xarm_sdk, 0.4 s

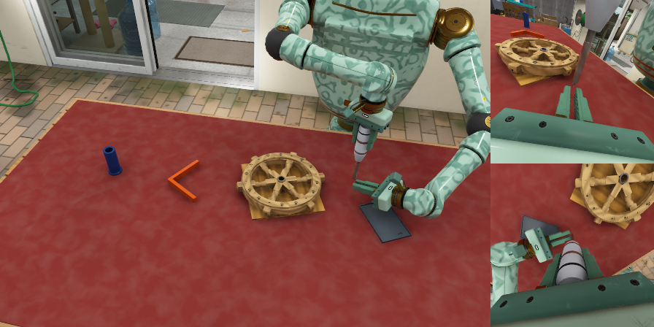R 446 80 219, 1 0 -100, -34 -94 -1, 37. L 454 99 55, -29 -92 -28, -95 30 1, 9. Base. Camera 1419 131 985, -67 -29 -68, -39 92 -1
right.set_servo_cartesian([446.1, 80.5, 219.1, -179.6, -0.6, -19.7])
right.set_gripper_position(284)
left.set_servo_cartesian([453.9, 98.7, 54.5, 178.7, -74.0, -106.1])
left.set_gripper_position(70)
base.move(0.0, 0.0, 0.0)

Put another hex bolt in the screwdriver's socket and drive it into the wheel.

right.set_servo_cartesian([442.2, 36.3, 237.3, -179.6, -0.6, -19.7])
right.set_gripper_position(208)
left.set_servo_cartesian([469.1, 129.0, 57.3, 178.4, -58.4, -93.0])
left.set_gripper_position(155)
